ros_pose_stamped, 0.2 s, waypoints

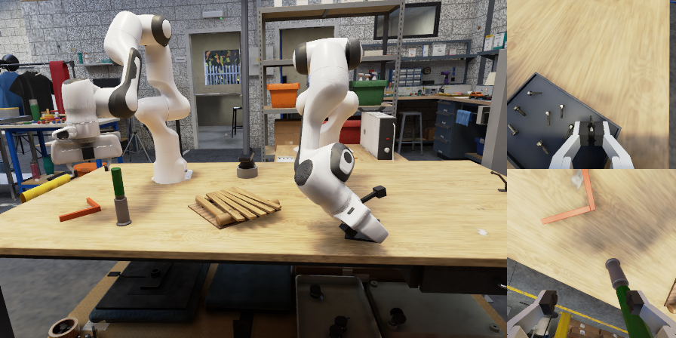R 521 -441 179, 1 0 -100, -56 83 0, 80. L 614 429 23, -24 70 -68, 95 32 0, 6. Camera 1460 198 436, -96 -11 -26, -10 99 -4
right_pose: {position: {x: 0.5209, y: -0.4411, z: 0.1786}, orientation: {x: -0.295, y: 0.956, z: -0.001, w: 0.003}}
right_gripper: {position: 0.0796}
left_pose: {position: {x: 0.6138, y: 0.4290, z: 0.0229}, orientation: {x: -0.536, y: -0.743, z: -0.233, w: 0.326}}
left_gripper: {position: 0.0060}

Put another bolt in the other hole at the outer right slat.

right_pose: {position: {x: 0.5209, y: -0.4412, z: 0.1786}, orientation: {x: -0.295, y: 0.956, z: 0.001, w: 0.004}}
left_pose: {position: {x: 0.6119, y: 0.4194, z: 0.0369}, orientation: {x: -0.548, y: -0.744, z: -0.218, w: 0.315}}
left_gripper: {position: 0.0000}
